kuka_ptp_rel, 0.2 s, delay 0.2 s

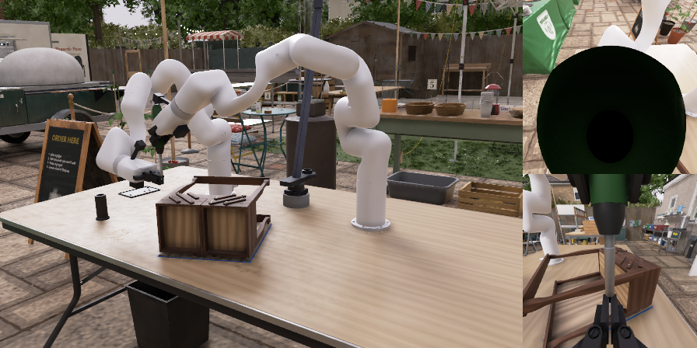R joints -72 36 59 129 53 70 -139, 480 -219 178, 0 99 -13, 100 0 0, 2. L joints 23 18 22 98 50 43 96, 480 -187 312, -7 -77 -63, -100 9 0, 29. Camera 1466 958 544, -77 -59 -23, -60 80 -3

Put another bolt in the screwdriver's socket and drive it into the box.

R: GRIP(0.3)
L: GRIP(0.0)
